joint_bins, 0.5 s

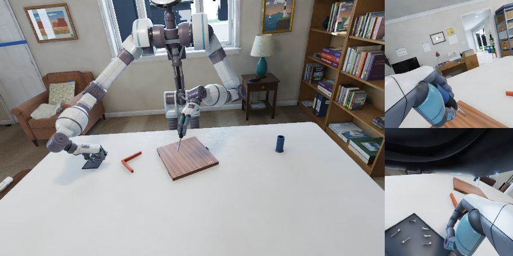R joints 44 44 -37 57 95 -99 -105, 580 -442 30, -18 8 -98, -26 96 12, 0, tips 24 50 133, 28 66 135, 9 54 85. L joints 8 29 -29 129 -1 -55 48, 545 60 179, 37 -31 -88, -92 2 -39, 21, tips 22 -37 153, 34 -79 154, 9 -76 154. Torso joints 564. Base. Camera 1546 199 760, -87 -7 -49, -3 100 -9

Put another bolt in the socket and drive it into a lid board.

125 116 127 146 132 145 213 0 128 128 128 128 128 128 128 128 128 128 128 128 128 128 128 128 12 128 128 128 128 128 128 128 128 128 128 128 128 128
